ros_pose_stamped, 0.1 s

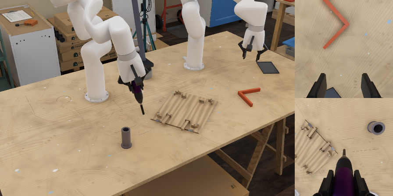R 438 -305 250, 1 23 -97, -22 -95 -23, 35. L 411 419 190, 1 0 -100, -86 -50 0, 60. Camera 1516 -924 983, -71 45 -54, 53 85 0
right_pose: {position: {x: 0.4381, y: -0.3051, z: 0.2503}, orientation: {x: -0.987, y: 0.112, z: 0.008, w: 0.116}}
right_gripper: {position: 0.0347}
left_pose: {position: {x: 0.4106, y: 0.4189, z: 0.1901}, orientation: {x: -0.867, y: 0.499, z: -0.002, w: 0.001}}
left_gripper: {position: 0.0596}

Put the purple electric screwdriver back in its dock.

right_pose: {position: {x: 0.4636, y: -0.3458, z: 0.2766}, orientation: {x: -0.991, y: 0.116, z: 0.000, w: 0.059}}
right_gripper: {position: 0.0005}
left_pose: {position: {x: 0.4106, y: 0.4190, z: 0.1900}, orientation: {x: -0.867, y: 0.499, z: -0.002, w: 0.001}}
